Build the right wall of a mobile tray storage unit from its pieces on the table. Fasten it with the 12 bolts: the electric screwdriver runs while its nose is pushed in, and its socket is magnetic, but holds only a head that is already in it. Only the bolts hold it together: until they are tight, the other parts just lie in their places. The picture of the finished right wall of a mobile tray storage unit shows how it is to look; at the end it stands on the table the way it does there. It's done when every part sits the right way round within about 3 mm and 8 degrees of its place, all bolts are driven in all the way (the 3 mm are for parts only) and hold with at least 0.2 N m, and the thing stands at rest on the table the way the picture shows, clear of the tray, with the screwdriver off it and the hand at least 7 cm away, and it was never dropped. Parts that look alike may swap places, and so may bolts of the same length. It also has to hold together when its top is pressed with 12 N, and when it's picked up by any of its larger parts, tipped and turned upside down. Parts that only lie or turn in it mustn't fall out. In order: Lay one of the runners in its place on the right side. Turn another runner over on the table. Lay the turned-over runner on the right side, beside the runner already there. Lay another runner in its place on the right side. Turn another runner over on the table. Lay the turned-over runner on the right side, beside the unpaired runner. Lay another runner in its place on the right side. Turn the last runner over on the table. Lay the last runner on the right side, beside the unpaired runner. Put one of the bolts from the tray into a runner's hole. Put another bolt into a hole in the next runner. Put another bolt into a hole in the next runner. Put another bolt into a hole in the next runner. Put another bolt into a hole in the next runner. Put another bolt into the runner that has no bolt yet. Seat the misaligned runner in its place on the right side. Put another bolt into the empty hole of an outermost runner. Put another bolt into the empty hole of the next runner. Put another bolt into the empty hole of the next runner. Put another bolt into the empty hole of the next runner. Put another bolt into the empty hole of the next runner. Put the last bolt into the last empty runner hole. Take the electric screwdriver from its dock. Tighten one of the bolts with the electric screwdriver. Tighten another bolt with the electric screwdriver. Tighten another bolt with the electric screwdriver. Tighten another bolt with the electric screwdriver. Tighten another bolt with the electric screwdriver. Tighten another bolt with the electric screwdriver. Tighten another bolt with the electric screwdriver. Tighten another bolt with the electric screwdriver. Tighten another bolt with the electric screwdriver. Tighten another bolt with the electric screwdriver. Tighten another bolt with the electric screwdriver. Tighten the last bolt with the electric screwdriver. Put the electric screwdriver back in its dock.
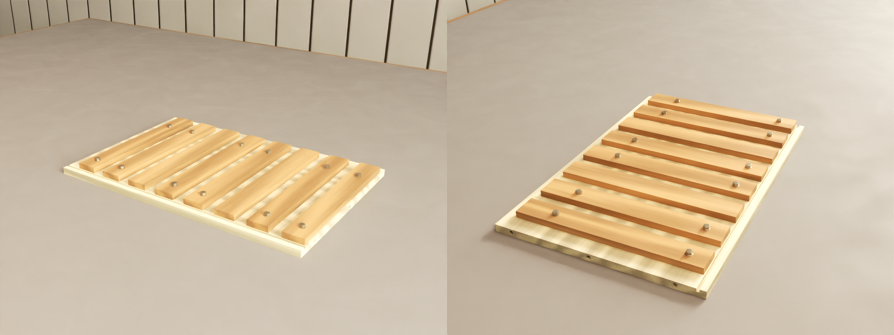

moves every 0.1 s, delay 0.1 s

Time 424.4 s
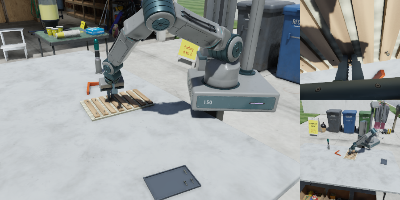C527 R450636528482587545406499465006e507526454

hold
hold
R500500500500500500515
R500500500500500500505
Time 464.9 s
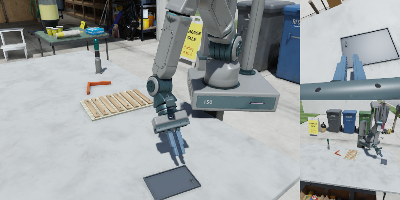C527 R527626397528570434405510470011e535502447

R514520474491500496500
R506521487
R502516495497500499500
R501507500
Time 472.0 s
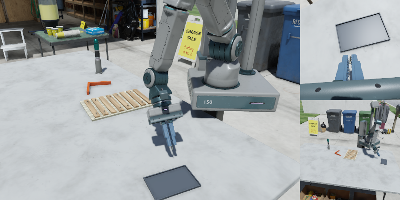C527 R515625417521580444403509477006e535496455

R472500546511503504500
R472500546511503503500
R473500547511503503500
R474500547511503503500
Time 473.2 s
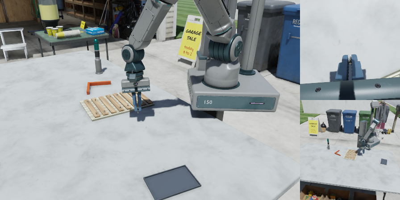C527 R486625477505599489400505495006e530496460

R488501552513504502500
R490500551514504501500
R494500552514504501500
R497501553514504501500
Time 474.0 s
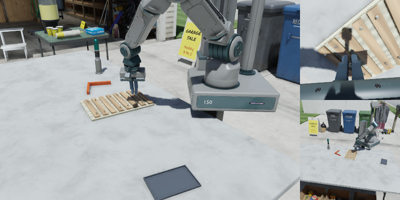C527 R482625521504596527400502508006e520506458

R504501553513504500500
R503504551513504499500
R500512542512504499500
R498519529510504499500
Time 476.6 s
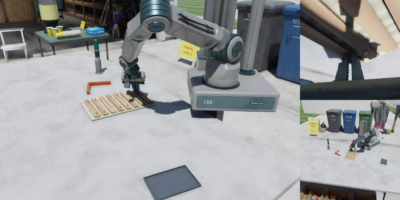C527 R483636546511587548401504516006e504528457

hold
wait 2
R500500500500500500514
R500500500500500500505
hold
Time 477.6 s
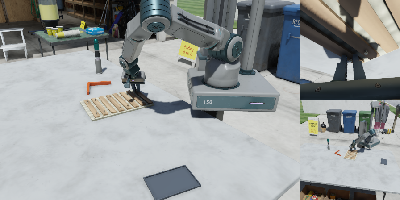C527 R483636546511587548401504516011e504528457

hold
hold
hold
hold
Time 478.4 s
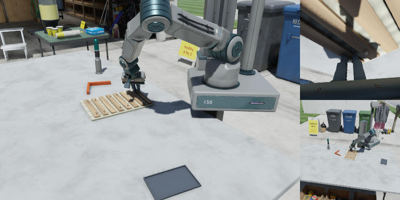C527 R483636546511587548401504516011e504528457

hold
hold
hold
hold
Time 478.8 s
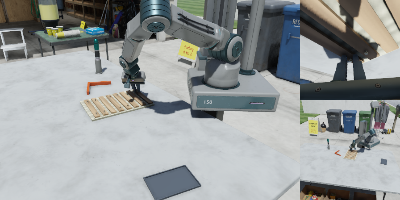C527 R483636546511587548401504516011e504528457

hold
hold
hold
hold
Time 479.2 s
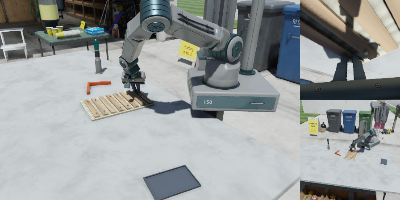C527 R483636546511587548401504516011e504528457

hold
hold
hold
hold
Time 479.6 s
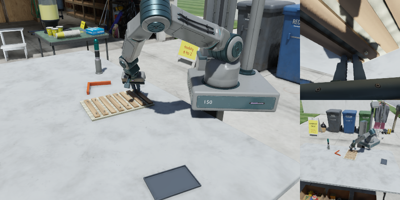C527 R483636546511587548401504516011e504528457

hold
hold
hold
hold
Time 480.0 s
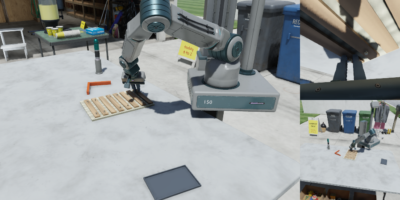C527 R483636546511587548401504516011e504528457

hold
hold
R500498500500500500506
R500489500
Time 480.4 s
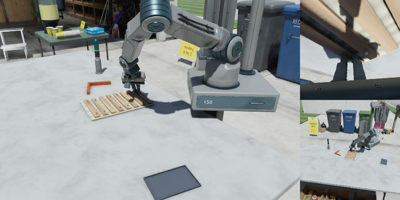C527 R483636546512587548401504516017e505528457

R500477500500500500509
R500467499
R500462499500500499504
R499466499
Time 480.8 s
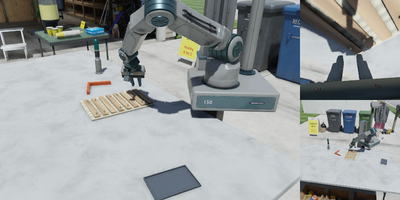C527 R483623546512587548401504516030e510521454

R500474500
R500486500
R500495500
hold
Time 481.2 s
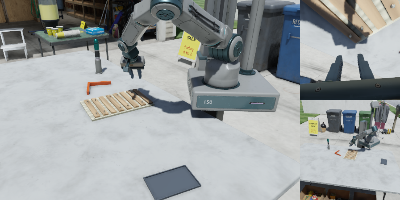C527 R483616545512587548401505516030e513518453

hold
hold
hold
hold
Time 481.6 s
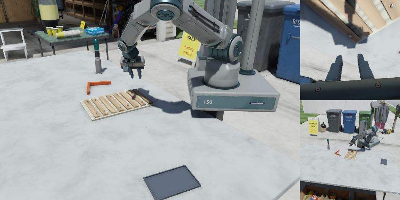C527 R483616546512587548401505516030e513518453

B499500501
R500500499 B493500503
R499500498 B482500508
R499500496500499500500 B469500511
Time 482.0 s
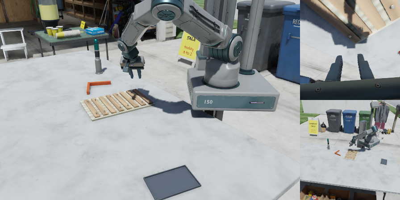C527 R482616545511587548401505513030e515518454

R500500497 B458500509
B449500511
R500500498500499500500 B442500517
R500500496500498500500 B436500521
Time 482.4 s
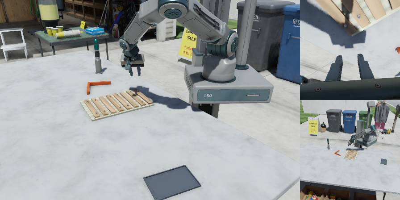C527 R481616558507587549400505506030e520518470

R501500494500498500500 B433500524
R501500495 B432500526
R500500495500499500500 B433500528
R500500497 B436500527
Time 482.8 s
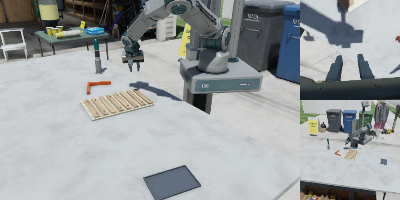C527 R478616576502587550400505496030e526518492

R500500499500499500500 B442501526
B449501523
R500500501 B459501521
R499500503500501500500 B469501518
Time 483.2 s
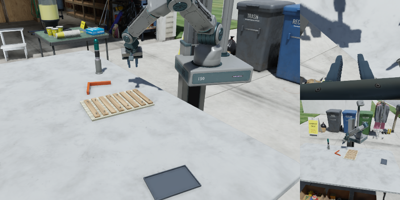C527 R475616592498587549401505488030e529517511

R499500504500502500500 B481501511
R499500506500503500500
R500499507
R500499506500502501500
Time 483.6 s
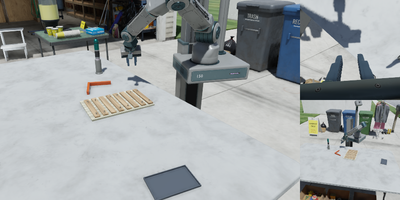C527 R474616597499587549401505490030e527518516

R500500505
R500500503500501500500
R500500501
hold
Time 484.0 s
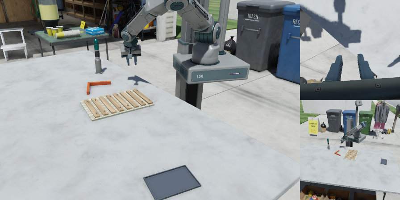C527 R474616598499587549400504491030e526518517

hold
hold
hold
B500500500
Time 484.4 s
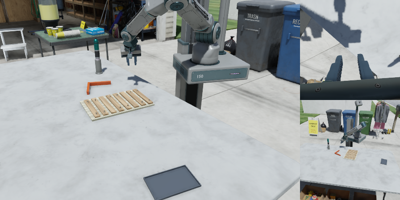C527 R474616598499587549400504491030e526518517

hold
hold
hold
R500496500
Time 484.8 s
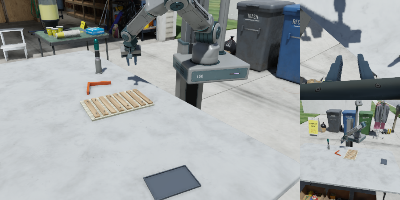C527 R474616598499587549400504491030e526518517

R498485501
R496472503499501500500
R494459505498501500500
R492451506498501500500
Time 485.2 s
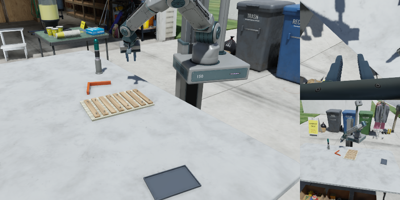C527 R472606599500588548400504492030e529512518

R491448506498501500500
R490448506497502500500
R488449508497502500500
R483454511496503500500
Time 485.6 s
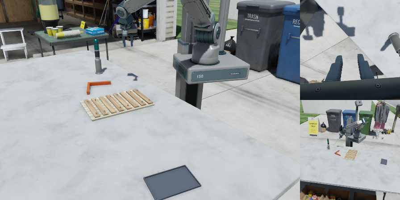C527 R468584602500590544400503494030e533503524

R471468517493504500500
R459483522489505500500
R454494526488506501500
R454499526488507502504e454513545
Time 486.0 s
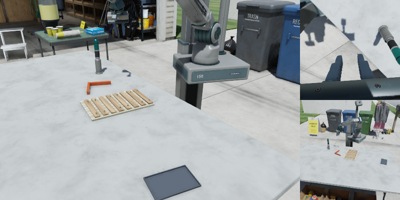C527 R453574610503595532400503501030e520502539

R454502525488506502500
R452503526487506502506
R452503526487506503500
R452504525488506503514
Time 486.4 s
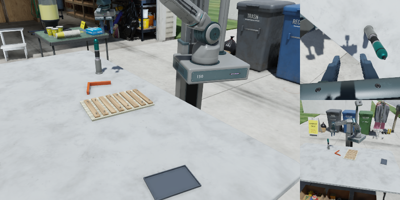C527 R433575621503599515400501510040e502510560

R453508523488506503500
R460515520490505503500
R475526513493503503500
R488535504
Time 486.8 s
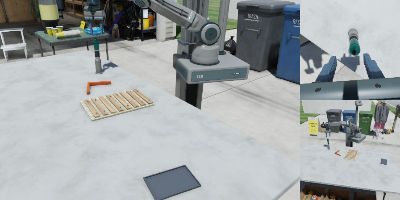C527 R418580629501600501401500517054e491523581

R495539499
R498539499499500500503
R500536499e494514492
R501531499500500501483
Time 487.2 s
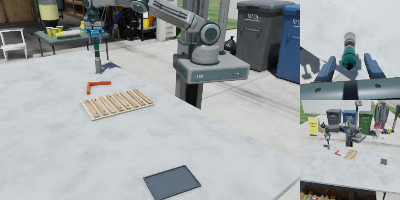C527 R416596629500600499401500517057e489529580

R500523498
R500514500
R500506501
hold
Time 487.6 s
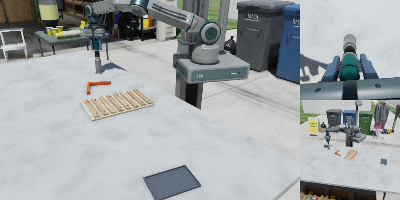C527 R416603629499600500401499517040e488531579

R500500499500500500460
hold
hold
R499500500500500500500
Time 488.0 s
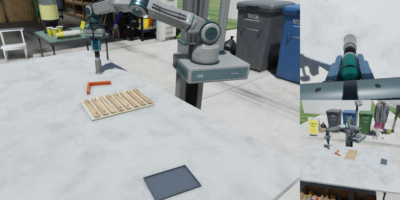C527 R417603629500600500401500517030e488531579

hold
hold
R500500500
hold
hold
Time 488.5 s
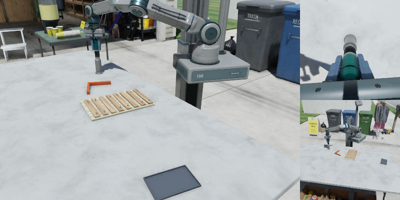C527 R417603629500600500401500517030e487531579

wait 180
R499493500
R499482500
R500468500
R501457500
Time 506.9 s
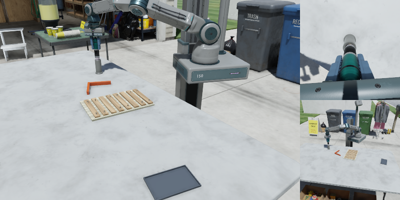C527 R416599629500600500401500517030e489528579

R500453500
R501454501
R505461494
R512469484
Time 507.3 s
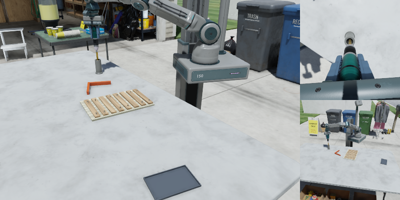C527 R417580629500600500401500517030e492522582

R520483472e515477466
R528496464
R532505459
R533507457
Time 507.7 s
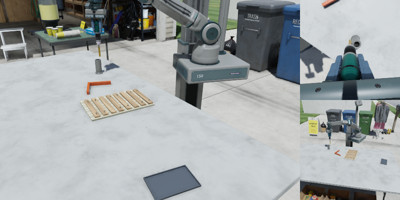C527 R426575616499600500401499517030e500511565

R533507457
R533506458
R533505458
R533504456e533485467
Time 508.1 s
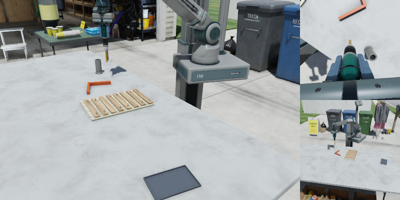C527 R439578599499600500401499517030e513502549

R532504456
R531504456
R531504458
R532506458
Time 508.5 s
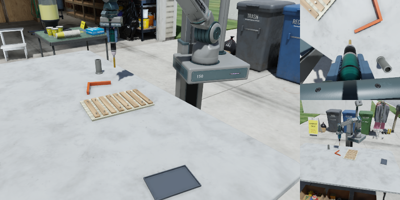C527 R453581580499600500401499517030e528496538

R532506458
R532506457
R532505457e537495482
R533505456
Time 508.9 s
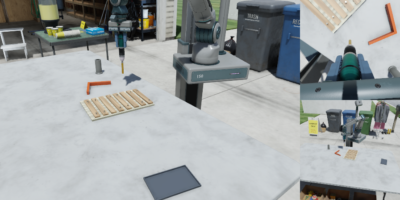C527 R466583563499600500401499517030e544492530

R533505456
R533506457
R533507458
R532508458
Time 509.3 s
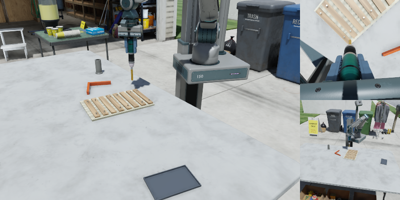C527 R480586545499600500401499517030e560491525

R531508458
R531507458
R527510464
R520517472e516510486
